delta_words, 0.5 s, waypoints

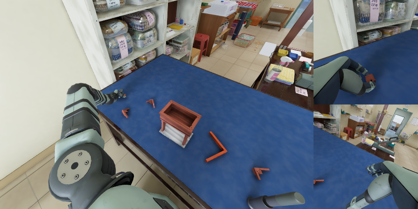R 686 358 -36, -39 87 32, 64 0 77, 81, tips 13 -10 103, 18 89 104, 3 89 105, -11 90 102. L -247 660 687, 57 71 42, 60 -1 -80, 6, tips 12 -26 104, 13 -53 105, 6 -36 57, -8 -35 51. Base. Head 39 48. Camera 1442, 0 74 67, 100 0 0

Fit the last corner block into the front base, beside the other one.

R right 0 tipaway 0 L down 11 tipaway 0 close 6t501495498i500505498m500499497r500500498 B500500500
